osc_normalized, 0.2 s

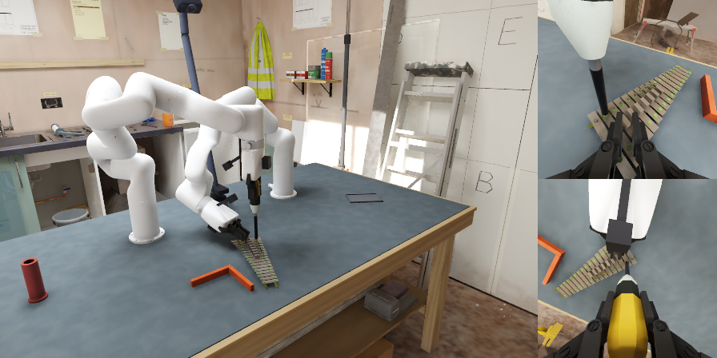R 365 -51 197, 0 0 -100, -59 80 0, 33. L 343 -99 47, 83 36 -43, 44 -90 9, 12. Camera 1304 -710 613, -75 58 -31, 61 79 -2

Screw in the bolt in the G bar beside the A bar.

[-0.006, -0.002, -0.023, 0.000, 0.000, 0.000, 0.49, 0.002, 0.002, -0.003, 0.000, 0.000, 0.000, 0.73]
